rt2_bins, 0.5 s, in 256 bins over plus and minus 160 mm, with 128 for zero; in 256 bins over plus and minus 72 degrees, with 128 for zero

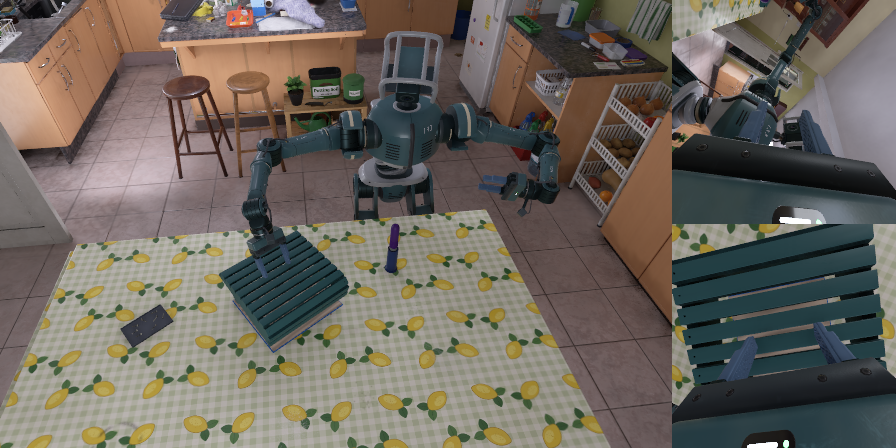R 532 -517 207, 35 21 -91, 58 -82 3, 80. L 365 202 347, -29 -95 7, 36 -4 93, 46. Base. Camera 1466 -403 1283, -72 6 -70, 11 99 -2

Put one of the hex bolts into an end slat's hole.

0 126 121 122 131 128 120 70 128 128 128 128 128 128 149 128 128 128
